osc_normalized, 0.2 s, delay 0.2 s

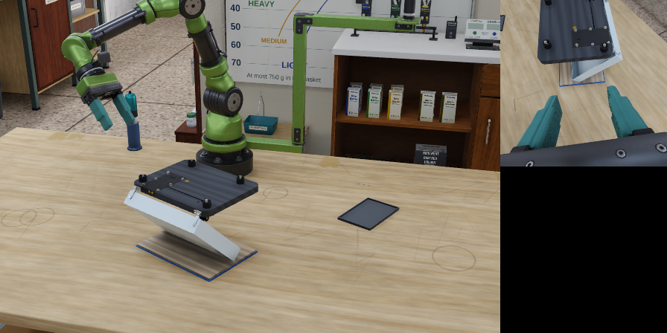R 366 -153 265, 33 61 -72, 92 -39 10, 60. Camera 1824 575 840, -88 -24 -40, -26 97 -1

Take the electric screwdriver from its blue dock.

[-0.197, -0.223, -0.001, -0.126, 0.056, 0.010, -0.28]
